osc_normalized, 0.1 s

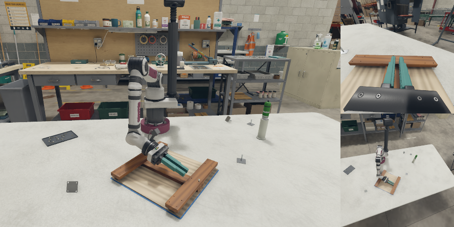R 500 69 823, 63 72 -27, 73 -68 -9, 10. Camera 1093 -66 1278, -92 13 -36, 13 99 2

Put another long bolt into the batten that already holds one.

[-0.056, -0.127, 0.010, 0.041, 0.096, -0.028, 0.75]
